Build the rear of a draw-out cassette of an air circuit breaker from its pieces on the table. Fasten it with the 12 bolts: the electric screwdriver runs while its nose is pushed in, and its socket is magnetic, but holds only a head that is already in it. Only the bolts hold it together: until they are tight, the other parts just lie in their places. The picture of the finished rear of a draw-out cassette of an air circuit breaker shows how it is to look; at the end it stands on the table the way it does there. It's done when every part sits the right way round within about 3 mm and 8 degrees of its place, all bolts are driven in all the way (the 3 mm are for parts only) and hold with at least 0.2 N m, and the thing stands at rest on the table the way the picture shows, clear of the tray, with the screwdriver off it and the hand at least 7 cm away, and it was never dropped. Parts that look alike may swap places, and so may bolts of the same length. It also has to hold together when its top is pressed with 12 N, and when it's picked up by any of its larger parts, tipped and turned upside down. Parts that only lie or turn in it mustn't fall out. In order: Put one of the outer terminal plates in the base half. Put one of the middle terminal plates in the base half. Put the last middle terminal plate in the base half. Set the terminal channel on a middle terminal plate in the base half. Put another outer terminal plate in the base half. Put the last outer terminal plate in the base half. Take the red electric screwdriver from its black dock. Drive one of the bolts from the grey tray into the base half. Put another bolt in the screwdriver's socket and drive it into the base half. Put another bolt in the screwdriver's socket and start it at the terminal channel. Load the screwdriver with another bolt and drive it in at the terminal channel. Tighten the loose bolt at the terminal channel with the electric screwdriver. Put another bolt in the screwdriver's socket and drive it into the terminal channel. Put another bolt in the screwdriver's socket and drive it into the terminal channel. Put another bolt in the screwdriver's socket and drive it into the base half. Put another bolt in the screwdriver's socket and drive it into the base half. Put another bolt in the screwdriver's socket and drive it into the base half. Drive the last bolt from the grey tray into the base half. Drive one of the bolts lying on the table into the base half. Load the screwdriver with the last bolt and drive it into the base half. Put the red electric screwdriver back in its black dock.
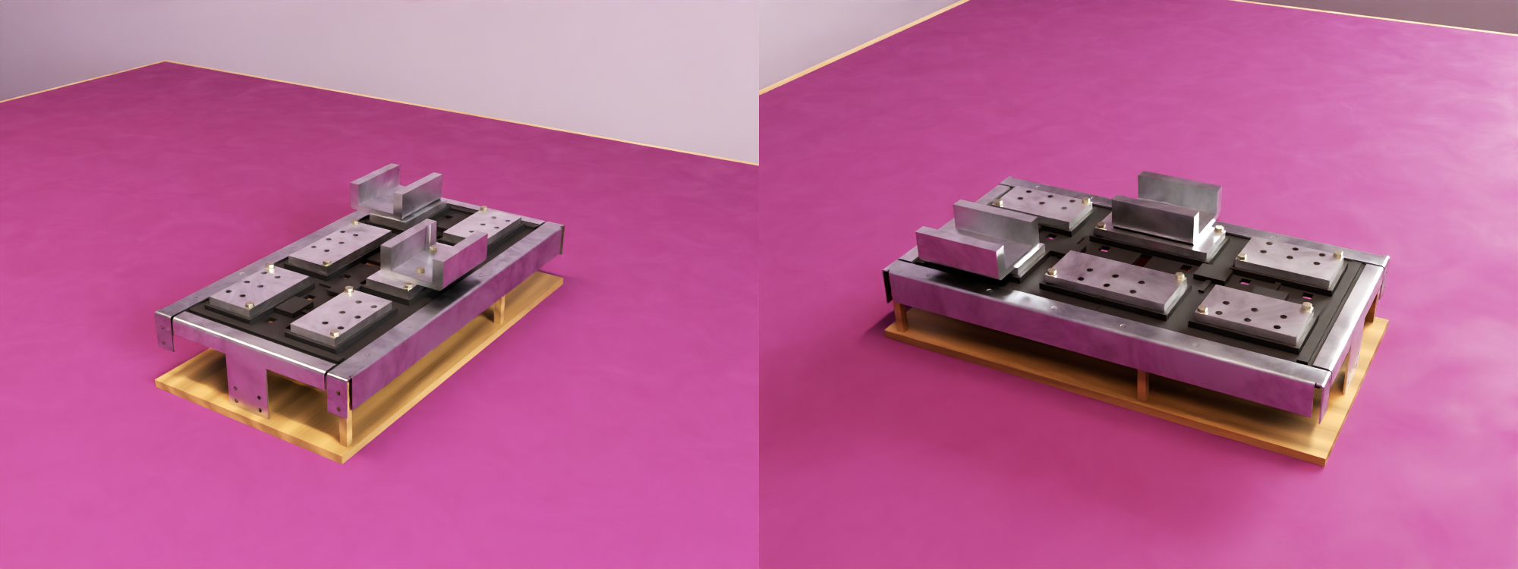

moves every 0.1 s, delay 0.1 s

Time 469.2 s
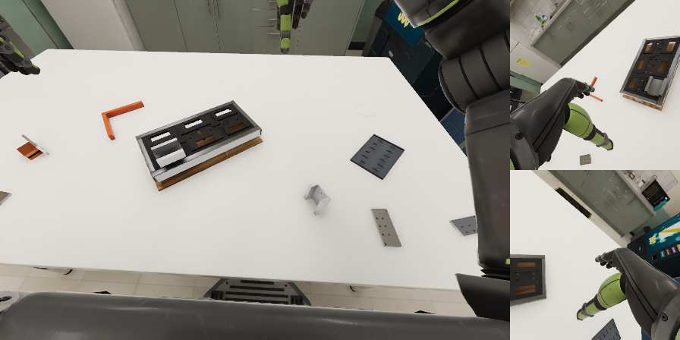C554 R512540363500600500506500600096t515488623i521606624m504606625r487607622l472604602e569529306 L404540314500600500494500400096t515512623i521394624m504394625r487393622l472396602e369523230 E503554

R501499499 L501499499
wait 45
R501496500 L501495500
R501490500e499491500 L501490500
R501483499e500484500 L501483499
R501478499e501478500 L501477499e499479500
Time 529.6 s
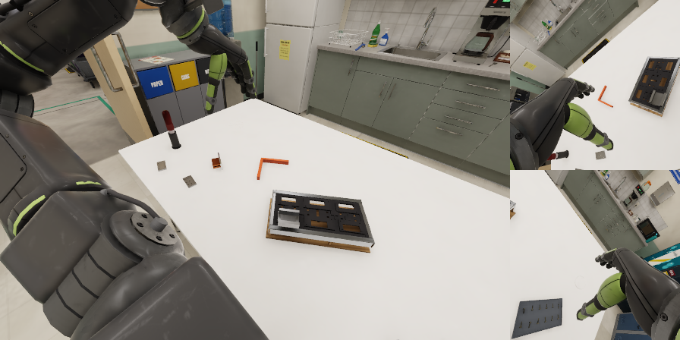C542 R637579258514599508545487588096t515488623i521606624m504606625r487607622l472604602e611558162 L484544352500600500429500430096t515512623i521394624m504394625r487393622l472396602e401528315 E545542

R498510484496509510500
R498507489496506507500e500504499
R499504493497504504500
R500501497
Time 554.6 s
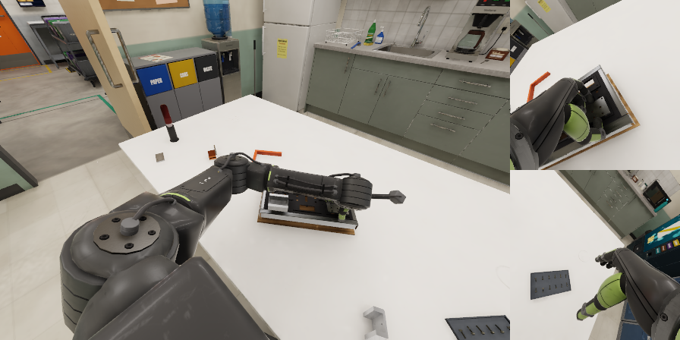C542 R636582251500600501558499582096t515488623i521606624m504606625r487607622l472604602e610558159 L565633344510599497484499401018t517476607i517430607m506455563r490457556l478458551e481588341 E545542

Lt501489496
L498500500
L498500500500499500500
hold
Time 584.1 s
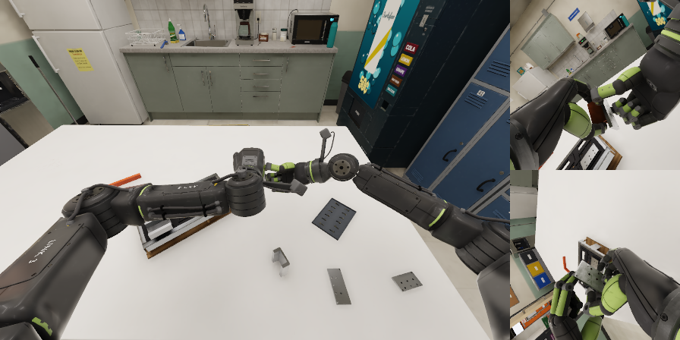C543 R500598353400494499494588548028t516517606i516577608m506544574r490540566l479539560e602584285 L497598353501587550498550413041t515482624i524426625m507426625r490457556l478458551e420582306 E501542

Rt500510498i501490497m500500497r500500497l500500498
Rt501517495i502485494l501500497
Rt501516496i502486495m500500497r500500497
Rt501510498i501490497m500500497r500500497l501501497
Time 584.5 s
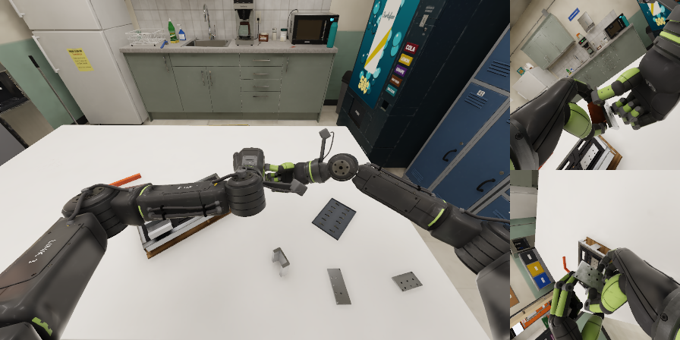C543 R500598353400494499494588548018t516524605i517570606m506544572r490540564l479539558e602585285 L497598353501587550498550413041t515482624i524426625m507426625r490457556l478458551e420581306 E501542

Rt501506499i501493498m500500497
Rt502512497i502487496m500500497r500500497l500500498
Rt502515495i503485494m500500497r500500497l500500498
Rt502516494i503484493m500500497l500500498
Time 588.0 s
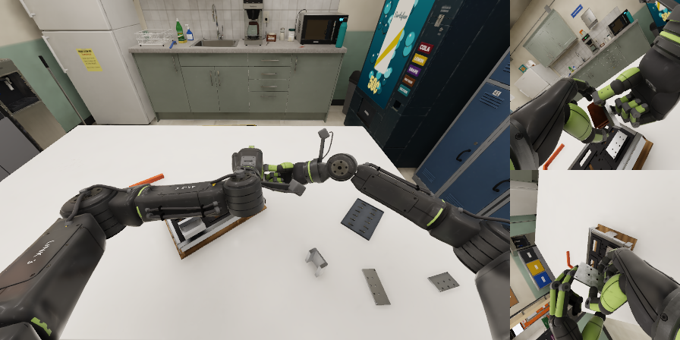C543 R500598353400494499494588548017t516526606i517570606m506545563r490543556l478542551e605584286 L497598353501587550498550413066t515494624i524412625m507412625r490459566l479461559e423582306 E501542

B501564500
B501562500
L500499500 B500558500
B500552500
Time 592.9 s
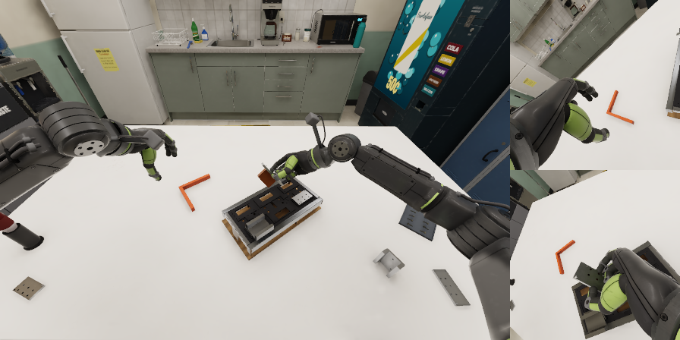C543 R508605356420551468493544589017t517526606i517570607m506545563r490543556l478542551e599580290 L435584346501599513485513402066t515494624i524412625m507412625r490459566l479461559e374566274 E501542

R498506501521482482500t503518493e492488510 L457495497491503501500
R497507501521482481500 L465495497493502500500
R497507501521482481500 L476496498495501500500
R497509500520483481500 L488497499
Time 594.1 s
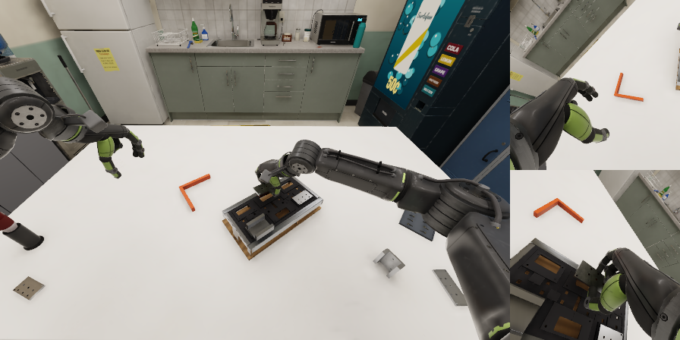C543 R507622358498600500442499582017t517526606i517570607m506545563r490543556l478542551e589573300 L415582345500600500482500402066t515494624i524412625m507412625r490459566l479461559e369562264 E501542

hold
hold
R501498498500500500500
hold
Rt501518493
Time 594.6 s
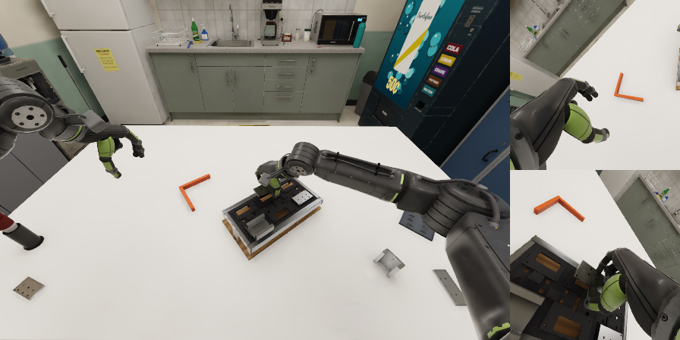C543 R507623358499600501442499581017t517526606i517570607m506545563r490543556l478542551e588573300 L415582345500600500482500402066t515494624i524412625m507412625r490459566l479461559e369562264 E501542

hold
hold
hold
hold
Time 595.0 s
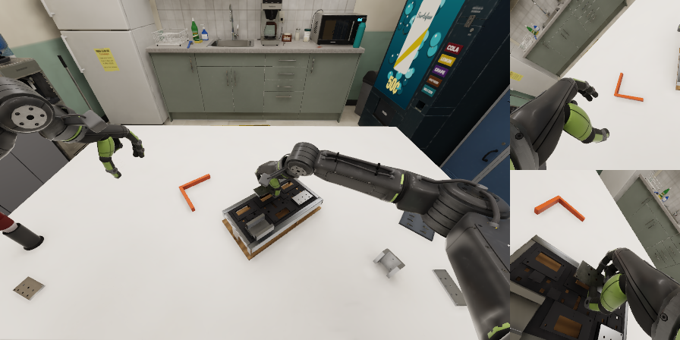C543 R507623358500600501442499581017t517526606i517570607m506545563r490543556l478542551e589573300 L415582345500600500482500402066t515494624i524412625m507412625r490459566l479461559e369562264 E501542

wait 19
Rt501518492
hold
hold
hold
hold
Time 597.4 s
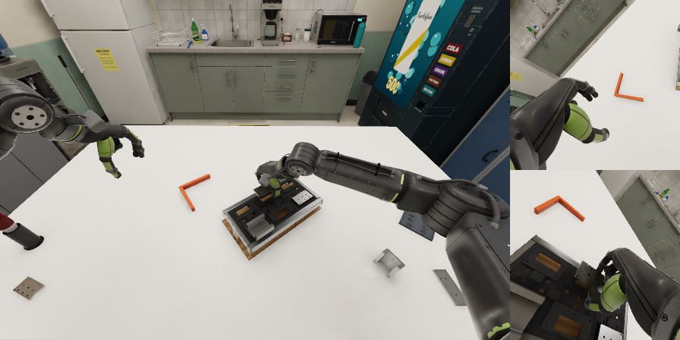C543 R507623358500600501442499581017t516526606i517570607m506545563r490543556l478542551e589573300 L415582345500600500482500402066t515494624i524412625m507412625r490459566l479461559e369562264 E501542

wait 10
R500498500496499498500
R500500501492499495500
R500500503489499493500
R501501503487500493500e478489512
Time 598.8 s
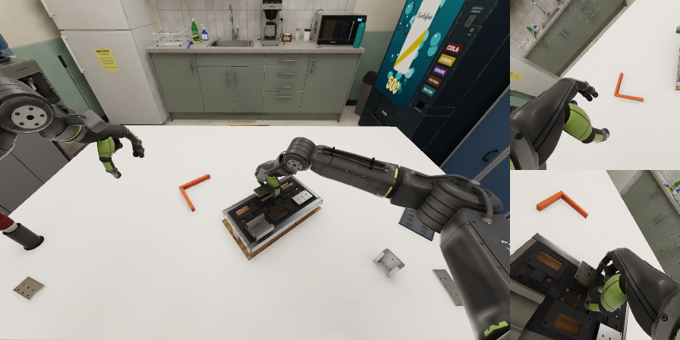C543 R507624358504600492441509580017t516526606i517570607m506545563r490543556l478542551e586572302 L415582345500600500482500402066t515494624i524412625m507412625r490459566l479461559e369562264 E501542

R501500502490500495500
R502500500494499497500
R502500499497500498500
R501500500
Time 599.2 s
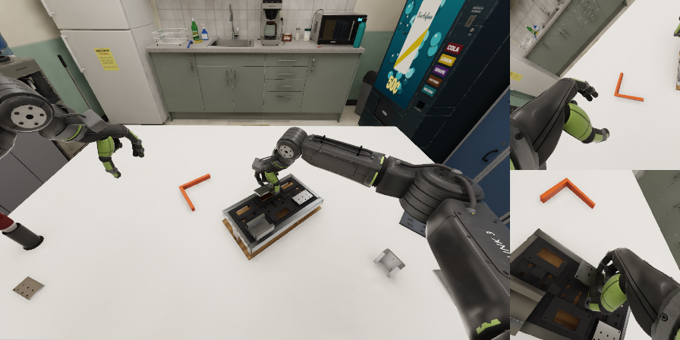C543 R508625359511597480442523578017t516526606i517570607m506545563r490543556l478542551e579569305 L415582345500600500482500402066t515494624i524412625m507412625r490459566l479461559e369562264 E501542

R502499501
R502499502
R502499501502500502500 L501499499
R503499500504500503500
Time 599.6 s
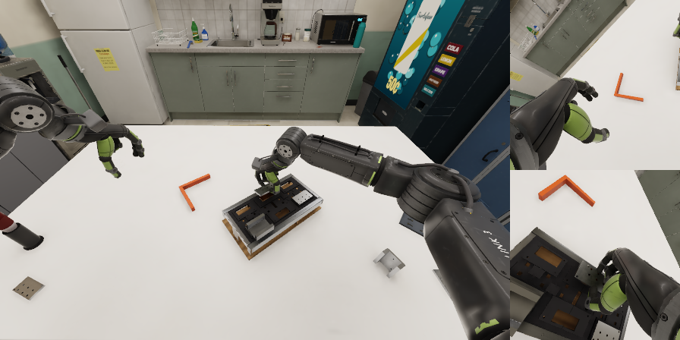C543 R508625360512597479442524578017t516526606i517570607m506545563r490543556l478542551e578569305 L415582345500600500482500402066t515494624i524412625m507412625r490459566l479461559e369562264 E501542

R504499498507500505500
R504500497510500507500
R504500496510500507500
R503501496508500506500
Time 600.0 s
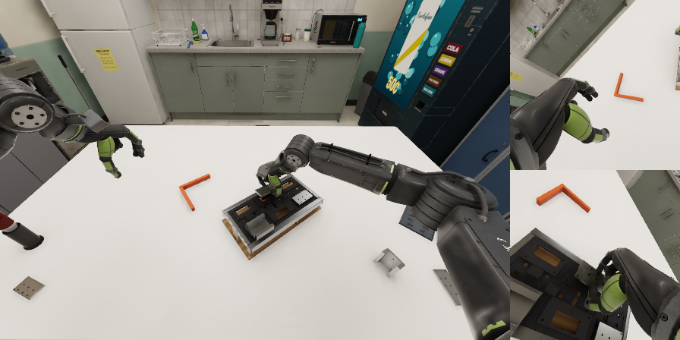C542 R509626359504599490441510580017t517526606i517570607m506545563r490543556l478542551e584571303 L415582345500600500482500402066t515494624i524412625m507412625r490459566l479461559e369562264 E501542

R502502497505500503500
R501501498
R501501499
R501501498
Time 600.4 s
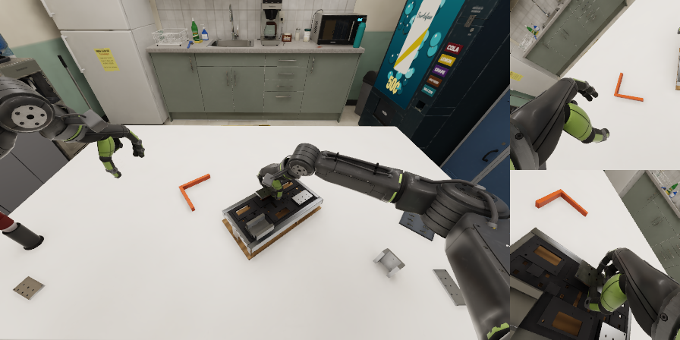C542 R509627359500600496441503580017t517526606i517570607m506545563r490543556l478542551e588574300 L415582345500600500482500402066t515494624i524412625m507412625r490459566l479461559e369562264 E501542

R500501498502499498500
R500501497503499497500
R499500497502500497500
R499500498502500498500
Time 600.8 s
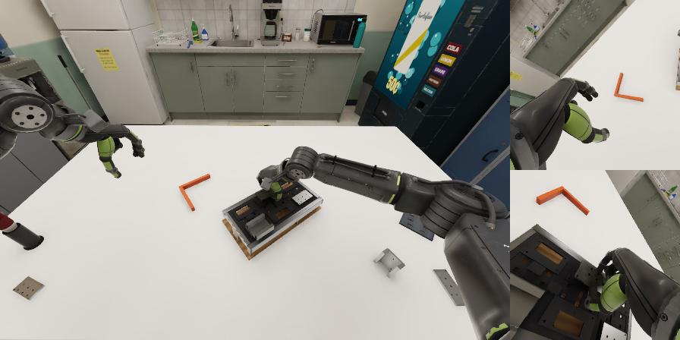C543 R509628358503600499440503580017t517526606i517570607m506545563r490543556l478542551e588574300 L415582345500600500482500402066t515494624i524412625m507412625r490459566l479461559e369562264 E501542

R500499498
R501498498501500499500
hold
hold
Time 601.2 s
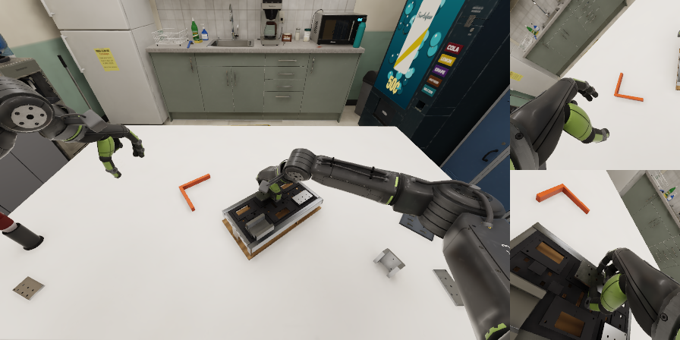C543 R509629358505600500440503580017t516526606i517570607m506545563r490543556l478542551e588574300 L415582345500600500482500402066t515494624i524412625m507412625r490459566l479461559e369562264 E501542

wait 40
R501498499
R501499499501501499500
R500500499
R500501499501501499500
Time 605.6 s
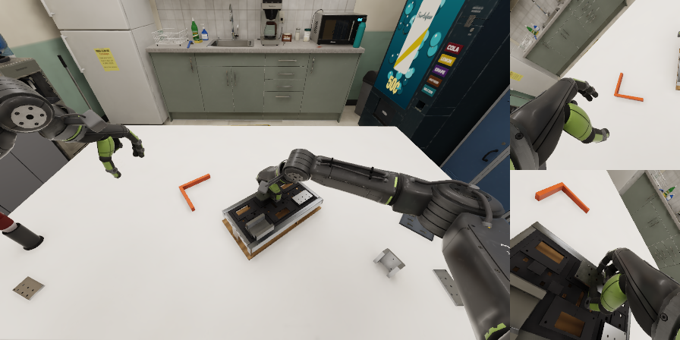C543 R509629358506600501441503581017t516526606i517570607m506545563r490543556l478542551e587574300 L415582345500600500482500402066t515494624i524412625m507412625r490459566l479461559e369562264 E501542

R500502499
R500502498
R501502499
R501503499
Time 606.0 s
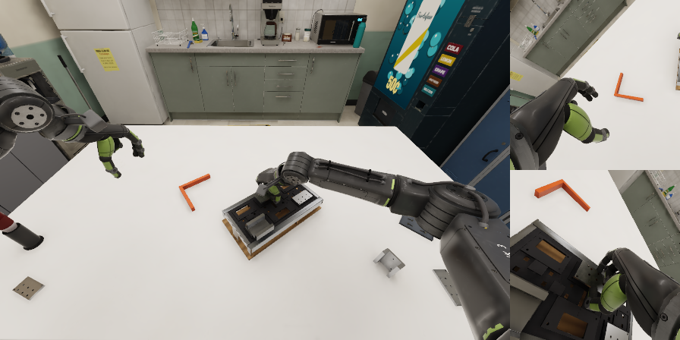C543 R509631358507600501442503581017t516526606i517570607m506545563r490543556l478542551e587575300 L415582345500600500482500402066t515494624i524412625m507412625r490459566l479461559e369562264 E501542

R501503499
R500503499
R500502499
R501501499
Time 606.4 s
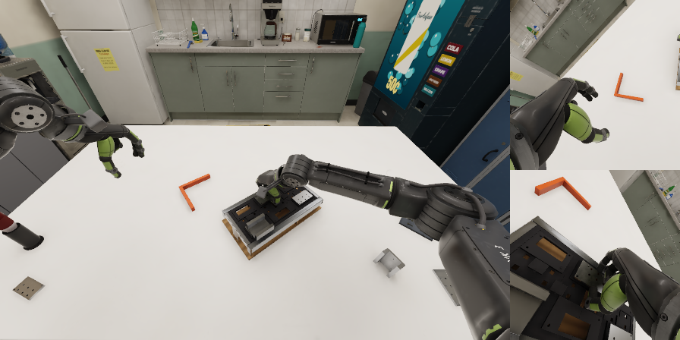C543 R509633358507600501442503581017t516526606i517570607m506545563r490543556l478542551e586576300 L415582345500600500482500402066t515494624i524412625m507412625r490459566l479461559e369562264 E501542

hold
R501498499
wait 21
Ri503482492
hold
Rt501512495i502488495
Rt500503499i500497499
Rt500498500i500501500
Ri500502500
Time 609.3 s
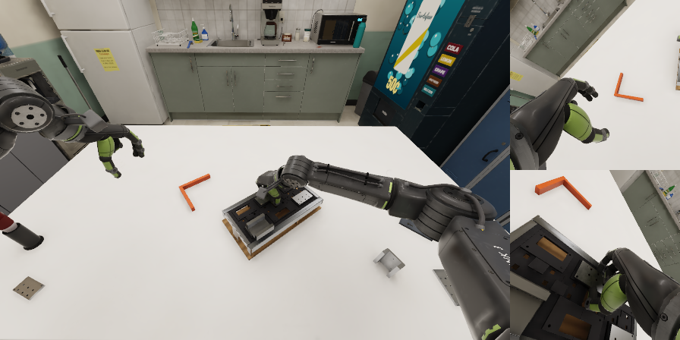C542 R509634358507600501442503581018t516525606i517570607m506545563r490543556l478542551e586577300 L415582345500600500482500402066t515494624i524412625m507412625r490459566l479461559e369562264 E501542

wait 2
Rt500498500i500501500
hold
Rm500499502r500499502l500499501
Rt500499500i500501500m500499505r500497503
Rt500497500i500502500m500498507r500499506l500499505
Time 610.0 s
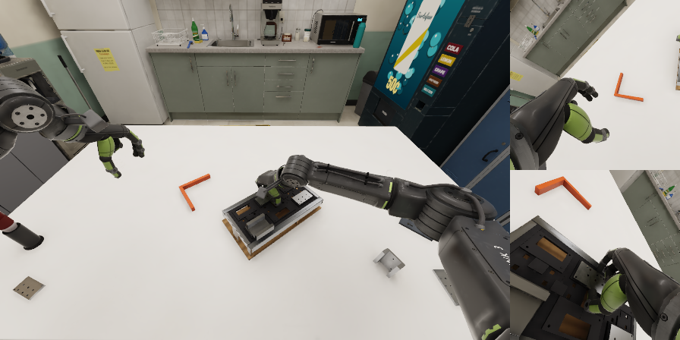C542 R509633358507600501442503581022t516522606i517572607m506545563r490543555l478542551e586576300 L415582345500600500482500402066t515494624i524412625m507412625r490459566l479461559e369562264 E501542

Ri499502500m500499507r500500507l500499506
Rm500500506r500499506
Rr500499505l500499504
Rm500501503
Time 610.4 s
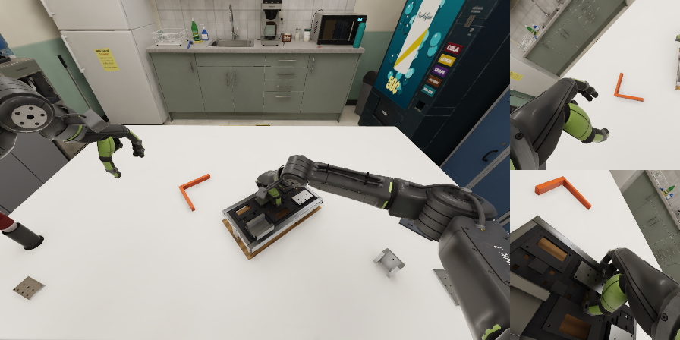C542 R509633358507600501442503581025t516519606i516574607m506543571r490541563l478540557e586576300 L415582345500600500482500402066t515494624i524412625m507412625r490459566l479461559e369562264 E501542

Rl501499502
Rm500500501
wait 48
E498500
E486500
E461502
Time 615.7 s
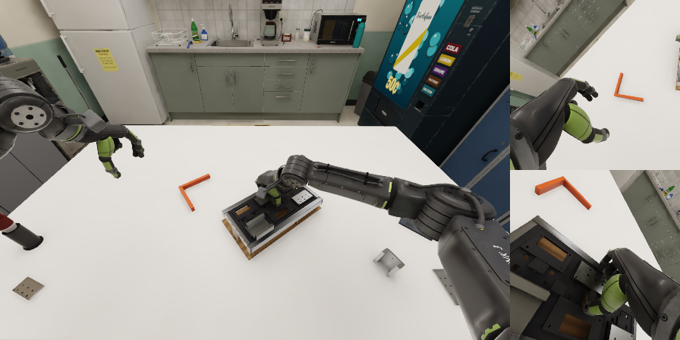C542 R508633358507600501441503581025t516519606i516574607m506544574r490540566l479539559e586576301 L415582345500600500482500402066t515494624i524412625m507412625r490459566l479461559e369562264 E500542

E429504
E397506
E372508
E355509
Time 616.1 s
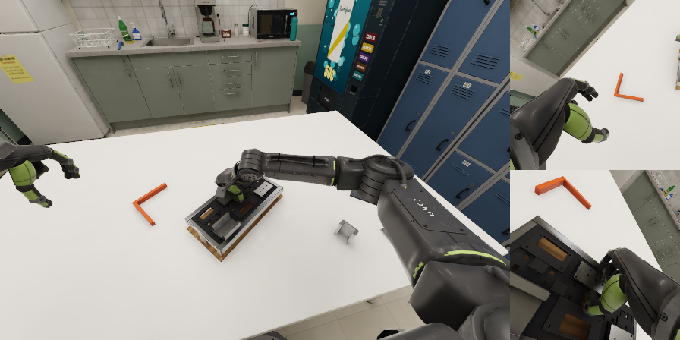C543 R467633356506600503419503559025t516519606i516574607m506544574r490540566l479539559e559576325 L383582314500600500513500401066t515494624i524412625m507412625r490459566l479461559e364562223 E482543

E350509
E357508
E375507
E403506
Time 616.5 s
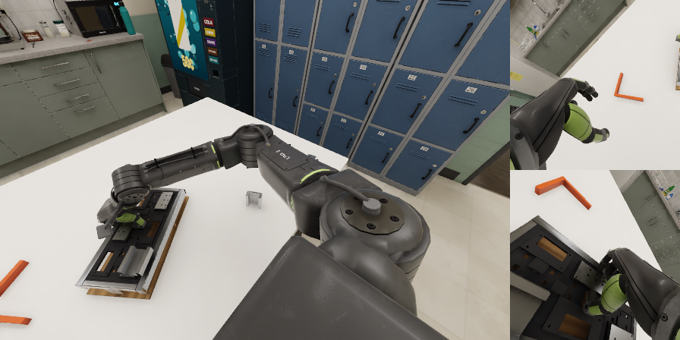C546 R398632314503600506400503500025t516519606i516574607m506544574r490540566l479539559e490575344 L354581231500600500569500428066t515494624i524412625m507412625r490459566l479461559e393561146 E446545

E438504
hold
hold
hold
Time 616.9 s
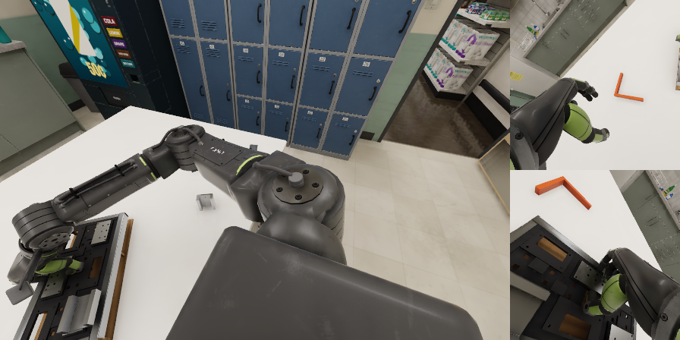C546 R378632285501600507404503473025t516519606i516574607m506544574r490540566l479539559e459575338 L359580193500600500586500449066t515494624i524412625m507412625r490459566l479461559e419560121 E430546

hold
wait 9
R501497500
R503494501i500501500
R506490504500502501500
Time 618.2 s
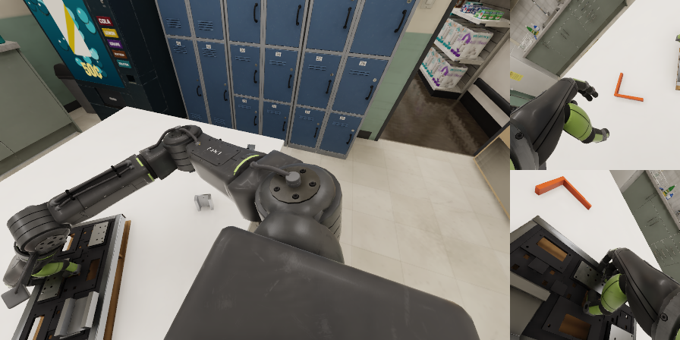C546 R378632284501600507404503472025t516519606i516574607m506544574r490540566l479539559e458575338 L359580191500600500587500450066t515494624i524412625m507412625r490459566l479461559e420560121 E430546

R511486510500507501500t500499500
R520484518500512501500e515491515
R528485526500518501500
R534489531499523502500
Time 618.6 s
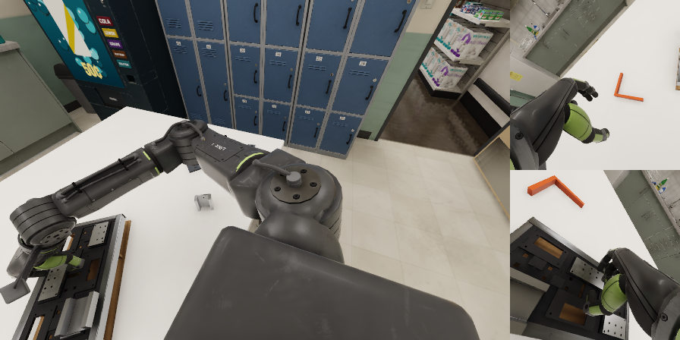C546 R381628286501600507402502479026t516518606i516575607m506544574r490540566l479539559e462573342 L359581192500600500587500450066t515494624i524412625m507412625r490459566l479461559e420560121 E430546

R537493533499526502500
R538495534499526501500
R539497535500525501500e530497517
R539498535500524501500
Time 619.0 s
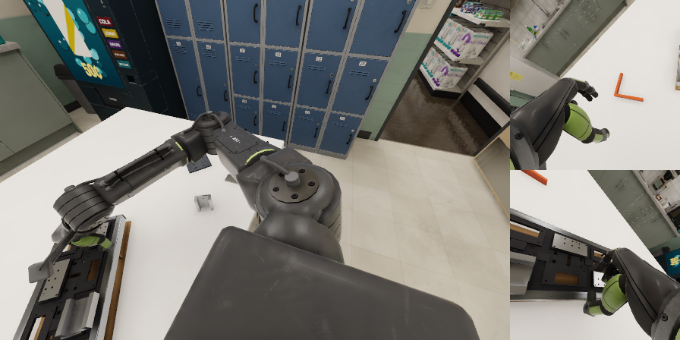C547 R397624301500600505402499518027t516518606i516575607m506544574r490540566l479539559e475573351 L359581191500600500587500450066t515494624i524412625m507412625r490459566l479461559e420561121 E430546

R539499535500523501500i500501500
R539501534499522500500
R539502534499522500500
R539503535500522500500
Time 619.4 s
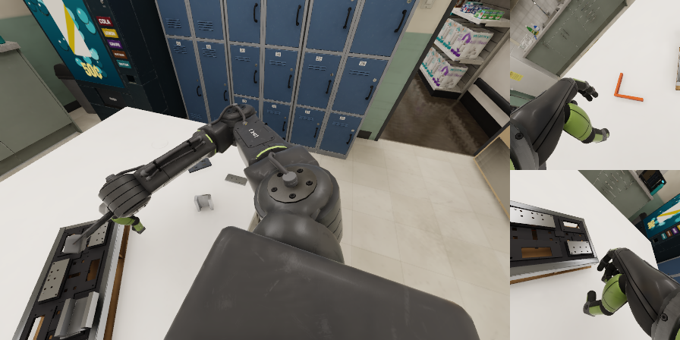C547 R414623316499600504413497550027t516518606i516576607m506544574r490540566l479539559e490572357 L359581191500600500587500450066t515494624i524412625m507412625r490459566l479461559e420561121 E430546

R539504535500521500500t500499500
R540504534500520500500e538489506
R540505534500520501500
R539506533499521501500
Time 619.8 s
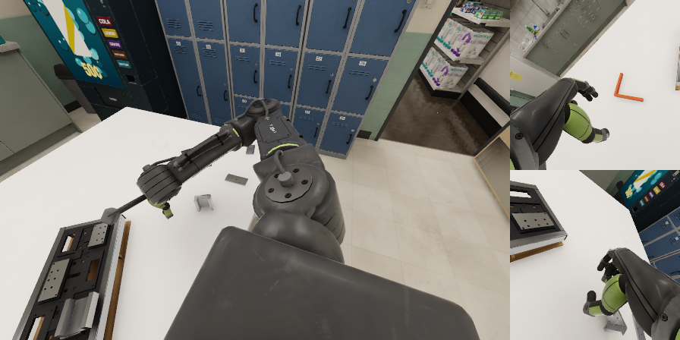C547 R430625331499600503433497575028t516517606i516576607m506544574r490540566l479539559e506569360 L359581191500600500587500450066t515494624i524412625m507412625r490459566l479461559e420561121 E430546

R539506532499521500500
R539505533500521500500
R539506534500522500500
R539507534499523500500
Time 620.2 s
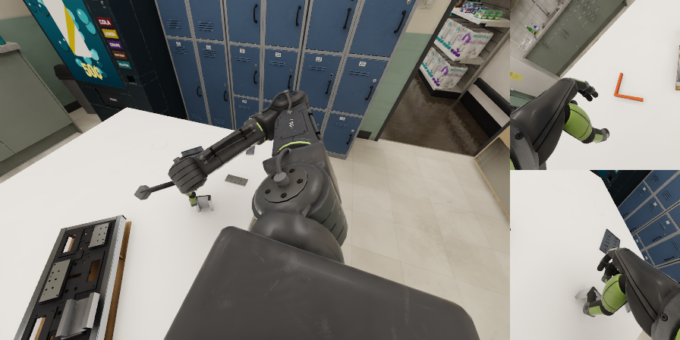C547 R447629345499600502460497592028t516517606i516576607m506544574r490540566l479539559e522564360 L359582191500600500587500450066t515494624i524412625m507412625r490459566l479461559e420561120 E430546

R538507534499524500500
R538508533499525500500
R537510532499525500500e519492495
R536513531500525500500
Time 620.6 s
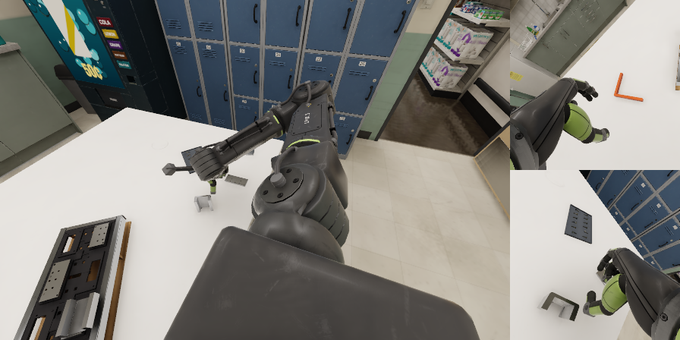C547 R464632360499600501495499600028t516517606i516576607m506544574r490540566l479539559e533558358 L359582191500600500587500450066t515494624i524412625m507412625r490459566l479461559e420561120 E430546

R533515528500522500500
R527513522500517500500
R518511514500511500500
R510506507500506500500
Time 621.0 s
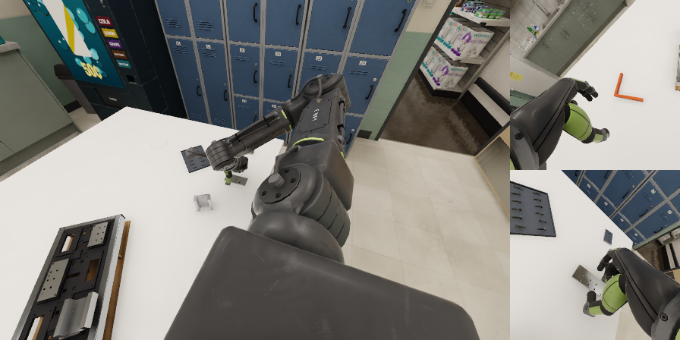C547 R477637372498600500526500596028t516517606i516576607m506544574r490540566l479539559e539554356 L359580191500600500587500450066t515494624i524412625m507412625r490459566l479461559e419560121 E430546

R504501503
hold
hold
hold
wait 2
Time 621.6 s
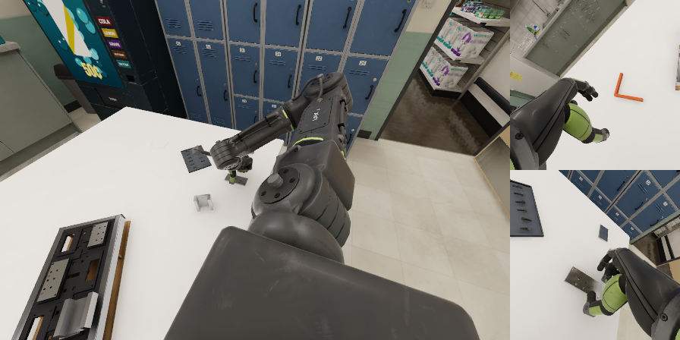C547 R480639374499600500532500595028t516517606i516576607m506544574r490540566l479539559e539553356 L359580191500600500587500450066t515494624i524412625m507412625r490459566l479461559e419561121 E430546

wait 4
R500500500
R497502500
R493505501
R489508503
R487511503500501499500
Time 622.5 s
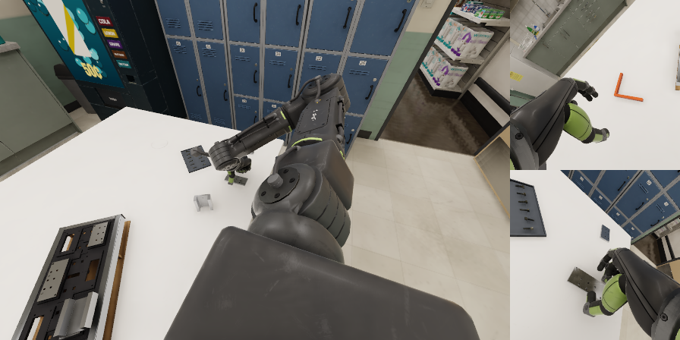C547 R478641374498600500531500595028t516517606i516576607m506544574r490540566l479539559e538555357 L359580191500600500587500450066t515494624i524412625m507412625r490459566l479461559e419561121 E430546

R489512502
R492511501
R497508500
R500506500
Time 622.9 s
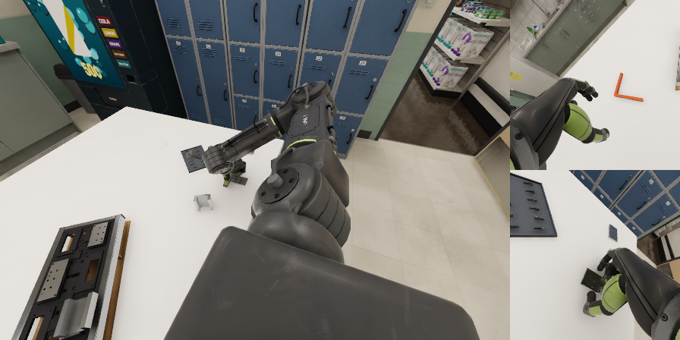C547 R474645375499600500532500595028t516517606i516576607m506544574r490540566l479539559e532560358 L359580191500600500587500450066t515494624i524412625m507412625r490459566l479461559e419560121 E430546

hold
hold
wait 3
Rt500504500i500498500
Rt500509498i501492498m500500498r500500498l500501499
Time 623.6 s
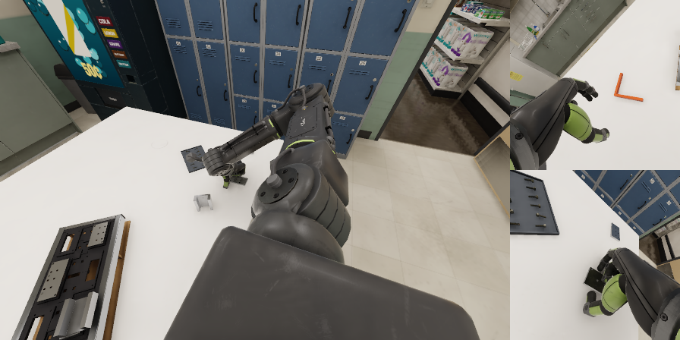C547 R474647376499600500532500595028t516517606i516576607m506544574r490540566l479539559e531560359 L359580191500600500587500450066t515494624i524412625m507412625r490459566l479461559e419561121 E430546

Rt501517496i502485495m500500497r500500497l500500498
Rt502519494i503482493m500500497l500500497
R500499499t501514496i502487495m500500497r500500497l500500497
Rt501509497i502490497m500500497r500500497l501501497
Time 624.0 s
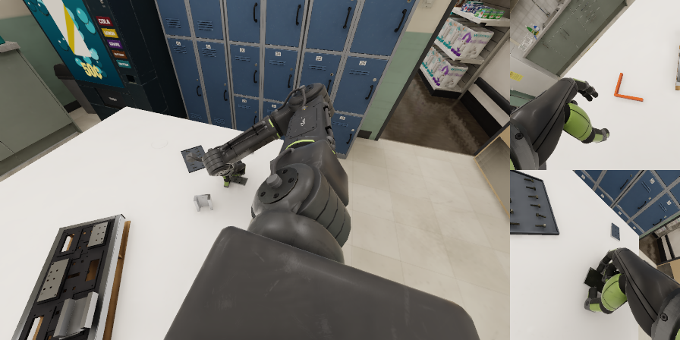C547 R474647376499600500532500595018t516524606i517571606m506544571r490540563l479539557e531560359 L359580191500600500587500450066t515494624i524412625m507412625r490459566l479461559e419561121 E430546

Rt501510497i502488496m500500497
Rt502515495i503484494m500500497r500500497l500501498
Rt502516494i503483493m500500497l500500498
Rm500500497r500501497l500500498
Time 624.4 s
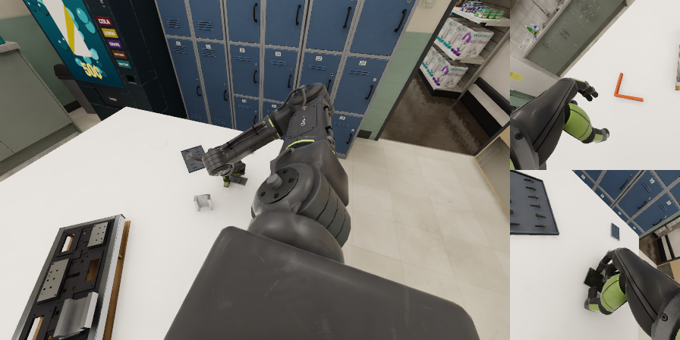C547 R474647376499600500532500595018t517524606i517571607m506544568r490540561l480540554e531560359 L359580191500600500587500450066t515494624i524412625m507412625r490459566l479461559e419561121 E430546

Rt502520492i503481491m500500497r500501497l500500498
Rm500500497
Rm500501498r500501498l500501499
Rm500501498
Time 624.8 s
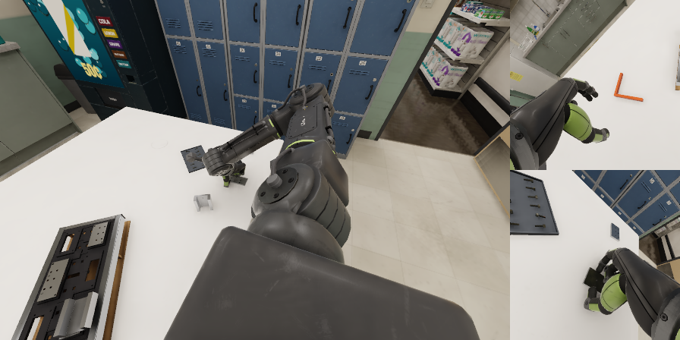C547 R474647376499600500532500595018t517524606i517571607m506544564r490541557l479540552e531560359 L359580191500600500587500450066t515494624i524412625m507412625r490459566l479461559e419561121 E430546

Rr499501499l500501499
Rr499502499
hold
Lt500503501i498496501m499510498
Lt500509501i496489501m498530485
Lt500515500i494485499m499539467
Lt500515498i493487497m501532455
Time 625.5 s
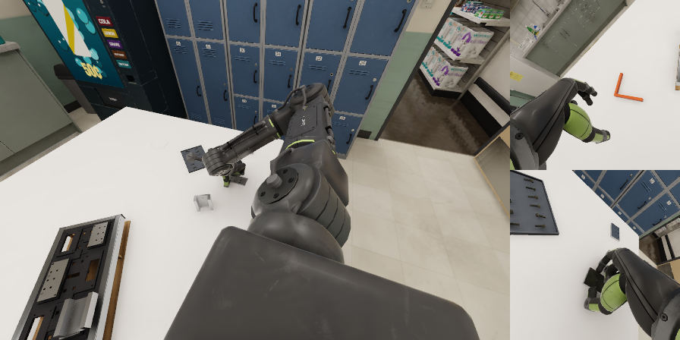C547 R474647376499600500532500595018t517524606i517571607m506545563r490543556l478541551e531560359 L359580191500600500587500450066t515500625i521404627m505433617r490459566l479461559e419561121 E430546

Lm501516469
hold
Lm500501494
Lm500500495
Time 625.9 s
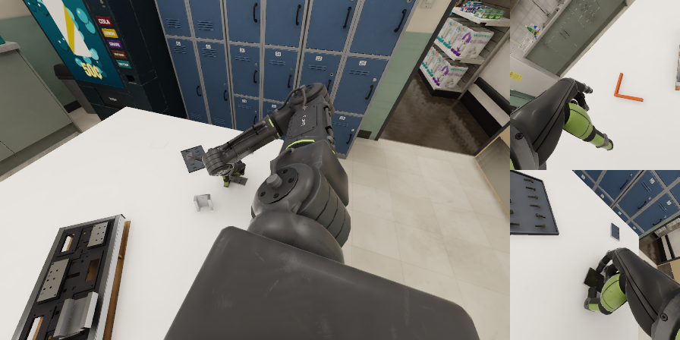C547 R474647376499600500532500595018t517524606i517571607m506545563r490543556l478541551e531560359 L359580191500600500587500450071t515512623i515394624m506457579r490459566l479461559e419561121 E430546

hold
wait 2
Lt500488502i500506502
Lt500484500i500512502
L501499502502500499500t500485499
